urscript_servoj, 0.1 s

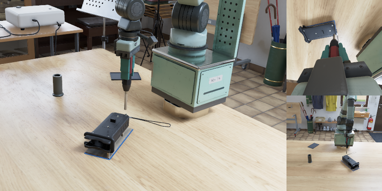R joints -22 19 -16 135 11 27 55, 325 11 979, -1 0 -100, -85 -53 1, 30. Camera 1019 914 1405, -59 -70 -40, -78 63 6
servoj([-0.3775, 0.3320, -0.2804, 2.3574, 0.1905, 0.4759, 0.9563])
rq_move(174)

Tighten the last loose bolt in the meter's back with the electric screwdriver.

servoj([-0.3744, 0.3609, -0.2647, 2.3634, 0.2088, 0.4423, 0.9512])
rq_move(255)
